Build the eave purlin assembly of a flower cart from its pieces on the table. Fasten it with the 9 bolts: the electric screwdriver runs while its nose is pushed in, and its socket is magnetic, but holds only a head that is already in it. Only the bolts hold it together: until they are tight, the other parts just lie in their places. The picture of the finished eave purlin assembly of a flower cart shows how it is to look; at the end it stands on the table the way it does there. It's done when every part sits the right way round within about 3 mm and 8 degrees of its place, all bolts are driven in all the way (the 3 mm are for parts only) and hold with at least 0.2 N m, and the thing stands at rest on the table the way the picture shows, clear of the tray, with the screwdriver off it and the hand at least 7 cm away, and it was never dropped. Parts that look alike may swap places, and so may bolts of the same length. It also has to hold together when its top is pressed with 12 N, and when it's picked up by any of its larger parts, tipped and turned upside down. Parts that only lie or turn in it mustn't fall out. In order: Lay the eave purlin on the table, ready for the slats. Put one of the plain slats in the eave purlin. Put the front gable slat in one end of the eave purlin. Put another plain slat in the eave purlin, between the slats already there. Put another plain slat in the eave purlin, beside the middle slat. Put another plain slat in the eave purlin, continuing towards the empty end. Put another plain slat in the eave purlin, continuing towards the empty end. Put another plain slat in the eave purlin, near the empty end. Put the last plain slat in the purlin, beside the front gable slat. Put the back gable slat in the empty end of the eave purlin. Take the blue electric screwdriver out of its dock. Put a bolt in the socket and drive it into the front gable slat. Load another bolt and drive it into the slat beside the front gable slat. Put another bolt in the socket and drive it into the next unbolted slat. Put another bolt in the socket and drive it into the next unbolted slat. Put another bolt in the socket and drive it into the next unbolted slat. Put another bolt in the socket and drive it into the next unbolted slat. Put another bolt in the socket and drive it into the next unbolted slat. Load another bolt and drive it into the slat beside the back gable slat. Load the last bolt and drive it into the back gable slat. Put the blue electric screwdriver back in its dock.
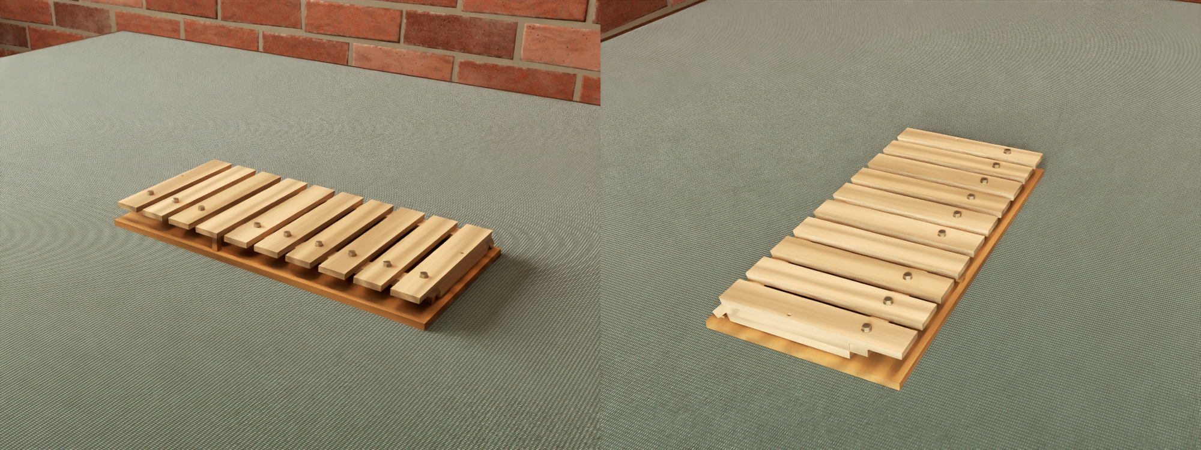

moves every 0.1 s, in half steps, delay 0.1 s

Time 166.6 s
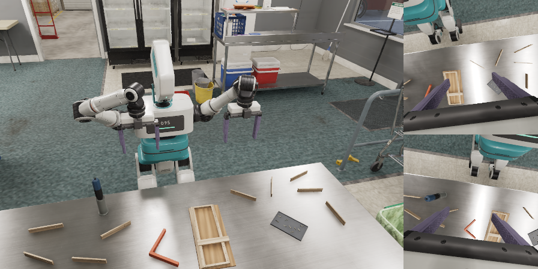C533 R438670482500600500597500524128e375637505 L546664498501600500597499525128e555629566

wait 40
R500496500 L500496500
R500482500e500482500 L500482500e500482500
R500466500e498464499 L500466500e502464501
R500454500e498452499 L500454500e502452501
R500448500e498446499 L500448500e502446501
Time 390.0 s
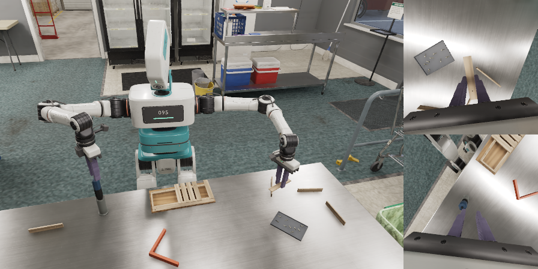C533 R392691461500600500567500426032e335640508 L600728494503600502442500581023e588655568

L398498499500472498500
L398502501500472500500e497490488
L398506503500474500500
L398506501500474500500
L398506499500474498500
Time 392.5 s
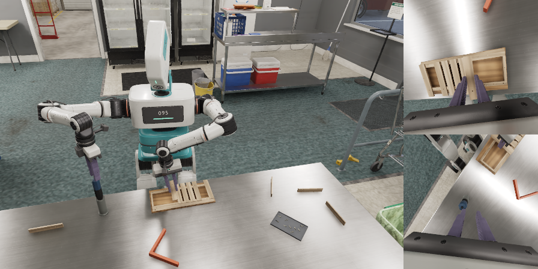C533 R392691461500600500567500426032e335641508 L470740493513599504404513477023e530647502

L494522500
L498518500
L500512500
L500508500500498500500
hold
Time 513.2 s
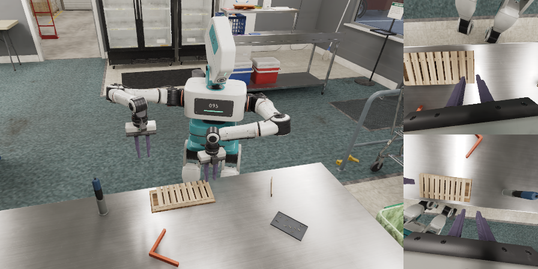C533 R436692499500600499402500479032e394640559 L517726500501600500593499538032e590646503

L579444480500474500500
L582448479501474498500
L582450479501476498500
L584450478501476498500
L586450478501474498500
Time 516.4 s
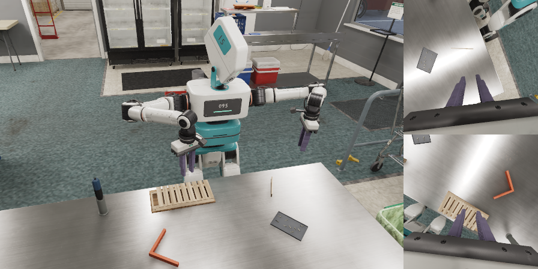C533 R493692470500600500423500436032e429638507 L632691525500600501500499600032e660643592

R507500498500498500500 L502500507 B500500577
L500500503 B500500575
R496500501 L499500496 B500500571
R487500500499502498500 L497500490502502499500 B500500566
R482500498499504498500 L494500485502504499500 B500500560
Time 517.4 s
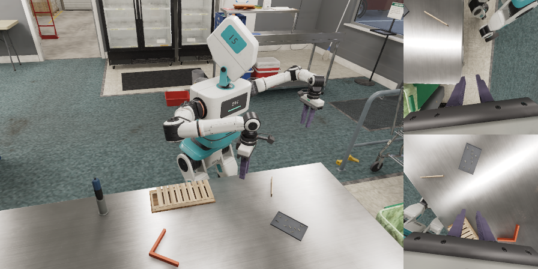C533 R550692469500600499458500409032e476639474 L653691579500600502458498591032e648642652

R459500492500508500500 L493500459500508500500e505482465
R465500493500508500500 L493500464500508500500
R472500496500506500500 L495500472500506500500
R484500498500504500500 L497500484
R493500499 L499500494500502500500
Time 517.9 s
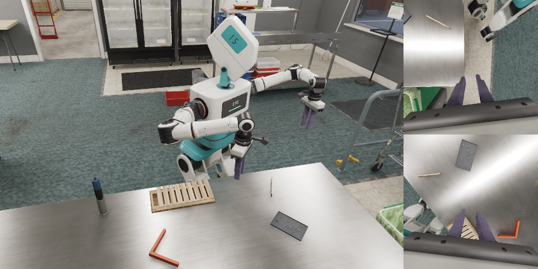C533 R544692468501600499454500411032e470641474 L652691572500600502462498593032e648638646

hold
R500500500
hold
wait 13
R500498500
R500492500
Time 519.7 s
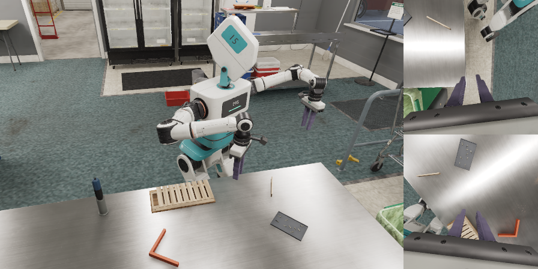C533 R543692468500600499453499412032e470641474 L652691572500600502463498593032e648638645

R503486503500502500500
R514484513500508500500
R528486525500516500500
R543496536500524500500
R557512543500530500500
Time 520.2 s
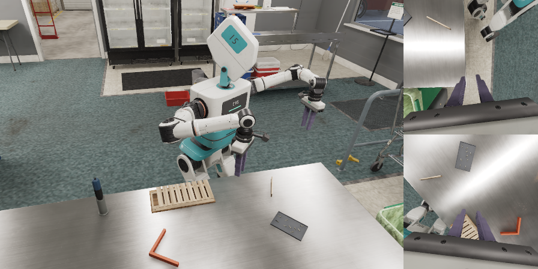C533 R546688471500600499447500415032e473639474 L652691572500600502463498593032e648638645

R564530549500536500500
R566542552500540500500
R564550553502542499500e561496500
R564554553501542497503
R564556553499542498500
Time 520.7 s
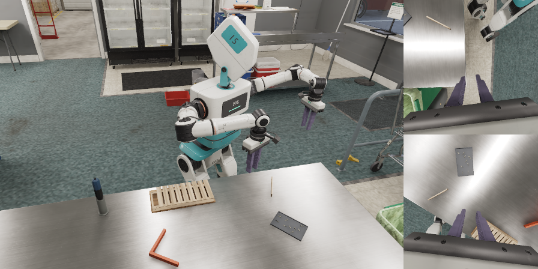C533 R563697484500600499422499438032e489637473 L652691572500600502463498593032e648638645

R564558553499542498500
R564556553501542497500
R564556553502542499495
R563558551500542500500
R560560550499540498500
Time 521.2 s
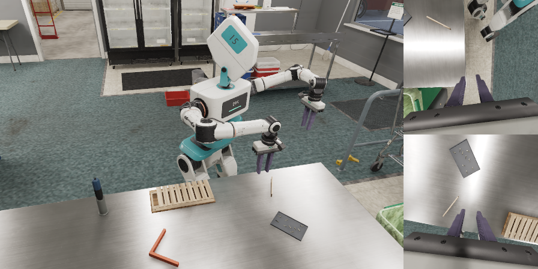C533 R580713499500600500404500474035e510640475 L652691572500600502463498593032e648638645

R557562547499540498505
R554566545501540497500
R547568539501536497500
R539566531499530498500
R529558522499522498500e535524520
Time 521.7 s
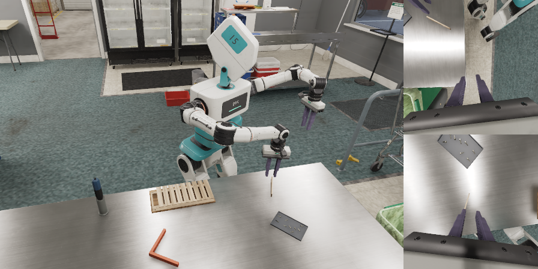C533 R596730512500600500401500511030e528648482 L652691572500600502463498593032e648638645

R519546514499514498500
R509532505
R503520503502502499500
hold
R500502500
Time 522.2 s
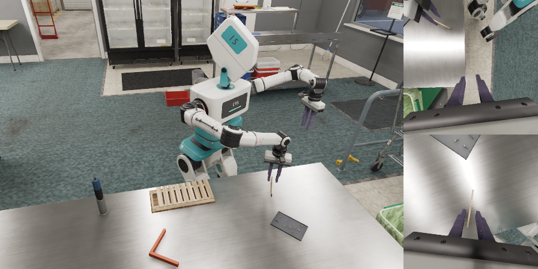C533 R600742516500600500403500523030e534653486 L652691572500600502463498593032e648638645

hold
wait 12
R500502500500500500503
R501508497
R501518497498500501497
R502528495
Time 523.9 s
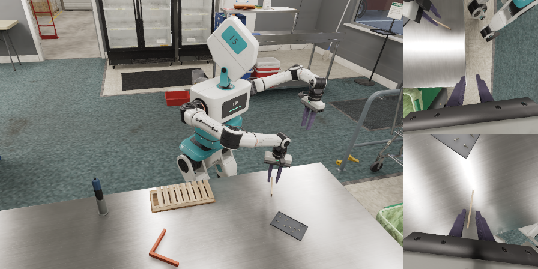C533 R600743515500600500403500523030e534654486 L652691572500600502463498593032e648638645

R502532495499498498500
R501532497
R500530500
R502520499
R500512500
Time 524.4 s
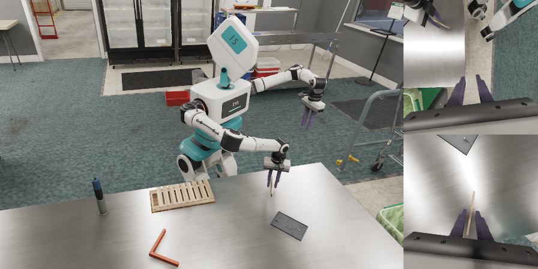C533 R601751514501600499402501522027e535658486 L652691572500600502463498593032e648638645

hold
hold
R502498499500500500473
hold
R500500500
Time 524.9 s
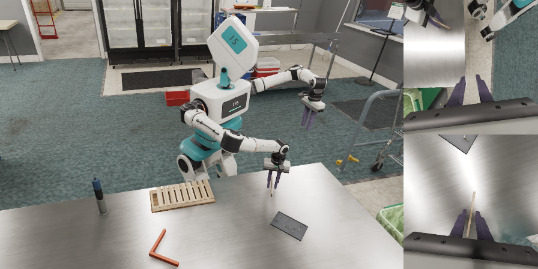C533 R601752514501600499402501522027e535659486 L652691572500600502463498593032e648638645

hold
hold
hold
hold
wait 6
R499500498498500496500
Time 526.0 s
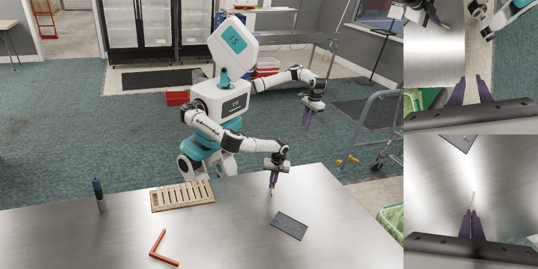C533 R601752514501600499402501522004e535659486 L652691572500600502463498593032e648638645

R500500500497500488500
R500500500494500481500
R497500499494500475500
R496500500495500474500
R496500502495500474500
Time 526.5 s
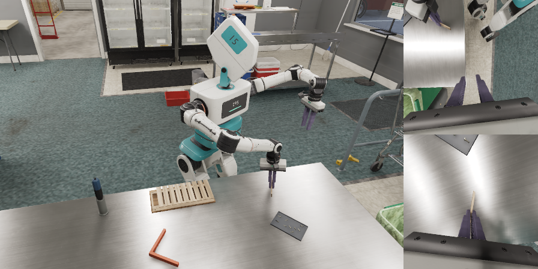C533 R601752514515599496404515522004e530657482 L652691572500600502463498593032e648638645

R499500503496500480500
R499500503497500488500
R500500500498500494514
R497500499499500498505
R497500499500500500509
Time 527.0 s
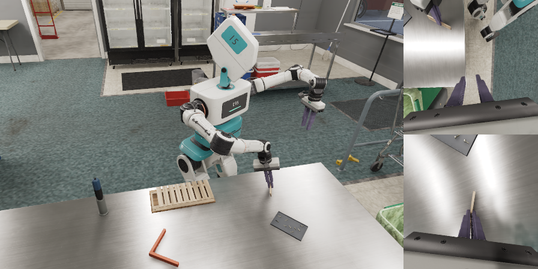C533 R600752515530595493407531521004e524657479 L652691572500600502463498593032e648638645

R496498500
R496498502
R494498502500500500511
R494498502500500500512
R494498501
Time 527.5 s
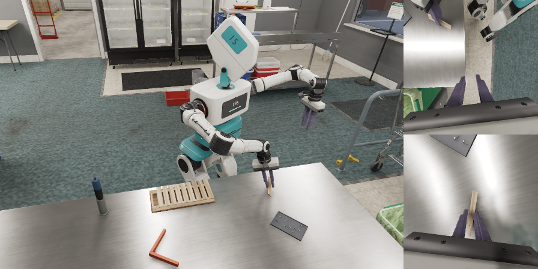C533 R599752515531595492407531521020e523657478 L652691572500600502463498593032e648638645

R494498501500500500505
R494498501
R496498502500500500503
R498498501e501492502
R498500501502500504500 Le500496500
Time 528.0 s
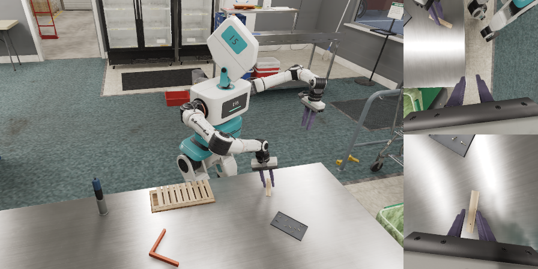C533 R598751515531595493407532521033e522657478 L652691572500600502463498593032e648638645

R498500501501500508500
R500500500504500514500
R499502498505500522500
R501498497505500528504
R500496500505500528500
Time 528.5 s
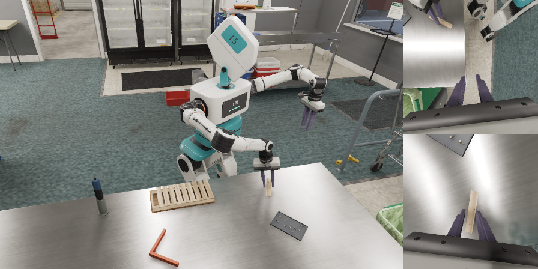C533 R597751515523597494405523522033e526654480 L652691572500600502463498593032e648638645

R499496503506500524505
R498498501505500517500
R500500500502500510500
R500500500
hold
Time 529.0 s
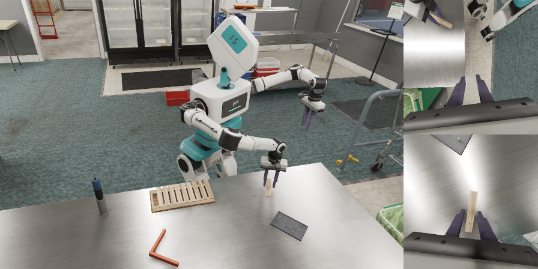C533 R597751515501600499402501522038e533656485 L652691572500600502463498593032e648638645

R500500500500500500500
hold
hold
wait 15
R500502500500500500503
R499508503
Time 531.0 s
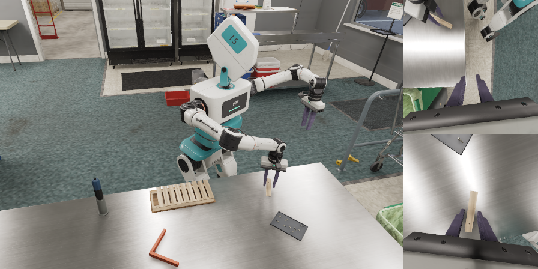C533 R597751515501600499402501522038e534656485 L652691572500600502463498593032e648638645

R499514503503500501496
R498516501
R500512500
R500506500
hold
